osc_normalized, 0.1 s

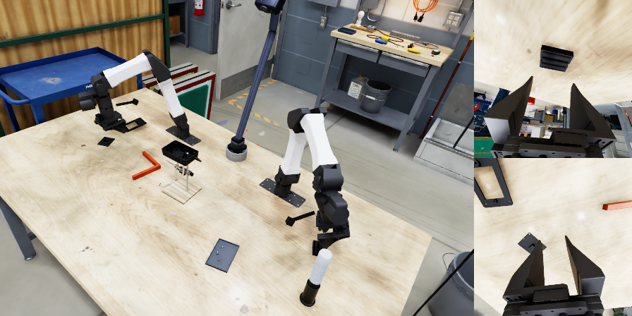R 319 -431 90, -9 1 -100, 6 100 1, 43. L 219 561 64, -21 41 -89, -89 -45 0, 71. Camera 1019 725 921, -65 -46 -60, -63 77 9

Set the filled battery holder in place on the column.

[-0.102, -0.082, -0.027, 0.006, 0.007, -0.016, 0.04, 0.004, 0.003, -0.009, 0.116, 0.060, -0.004, -0.88]
